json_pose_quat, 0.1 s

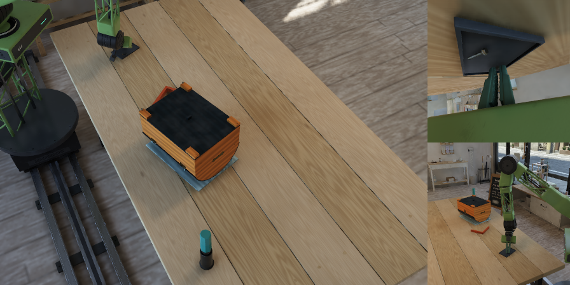R 581 183 8, -11 70 -71, -99 -16 0, 6. Base. Camera 1478 -1359 1368, -18 61 -77, 96 28 -1
{"arm": {"position": [0.581, 0.183, 0.008], "rotation": [0.249, -0.705, 0.596, 0.292], "gripper": 0.006}, "base": [0.000, 0.000, 0.000]}

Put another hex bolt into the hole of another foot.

{"arm": {"position": [0.581, 0.183, 0.013], "rotation": [0.249, -0.705, 0.597, 0.291], "gripper": 0.000}}
